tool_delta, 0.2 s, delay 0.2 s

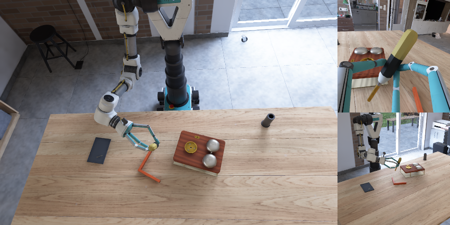R -143 872 316, 82 28 -50, -57 39 -73, 19, tips 0 -24 198, 4 11 195, -5 10 195. Base. Camera 1808, -8 86 50, 100 9 0

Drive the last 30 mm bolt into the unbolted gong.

R485554444472499528499t500532488i479480487m522480487 B500500500
